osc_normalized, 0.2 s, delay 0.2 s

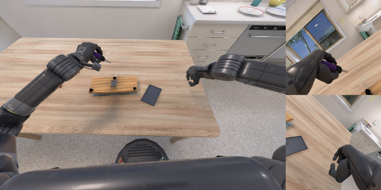R 441 -286 143, 0 0 -100, 100 0 0, 2, tips 18 34 107, 18 60 108, 7 43 74, -10 40 66, -21 39 60. L 575 204 228, 58 -10 -81, -80 13 -59, 22, tips 16 -27 124, 24 -64 125, 6 -66 124, -10 -43 56, -22 -42 50. Base. Head -3 53. Camera 106 -5 560, 53 -4 -84, -6 -100 0

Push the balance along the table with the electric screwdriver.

[0.000, 0.000, 0.000, 0.000, 0.000, 0.000, 0.94, 0.000, 0.000, 0.000, 0.000, 0.000, 0.000, 0.000, 0.000, 0.000, 0.000, 0.000, 0.000, 0.000, 0.000, 0.000, 0.001, -0.031, -0.027, 0.002, -0.063, -0.030, 0.85, 0.000, 0.000, 0.000, 0.000, 0.000, 0.000, 0.000, 0.000, 0.000, 0.000, 0.000, 0.000, 0.000, 0.000, 0.000, 0.000, 0.000, 0.000, 0.000, 0.000]
